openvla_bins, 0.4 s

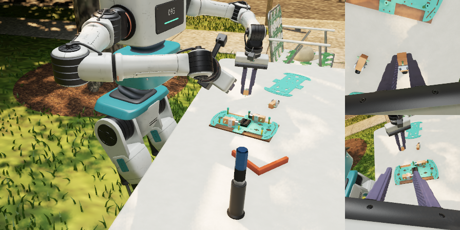R 159 -106 1034, 36 6 93, 75 58 -33, 51. L 316 -104 1417, -3 83 56, -99 -12 12, 21. Base. Camera 658, -1 -88 -47

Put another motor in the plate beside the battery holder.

128 90 138 97 156 206 101 110 113 66 85 49 151 0 128 128 128
